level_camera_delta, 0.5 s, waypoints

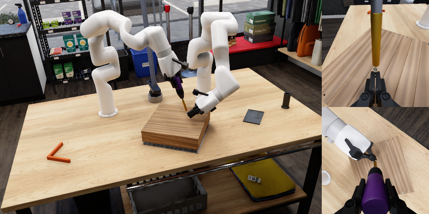R 40 607 1337, 33 94 -2, -59 19 -79, 36. L 118 802 1348, -83 54 -15, -17 0 98, 2. Camera 946, -3 49 87, 100 6 0

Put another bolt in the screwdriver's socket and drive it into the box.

R500499500500500500464 L498489502500500500498
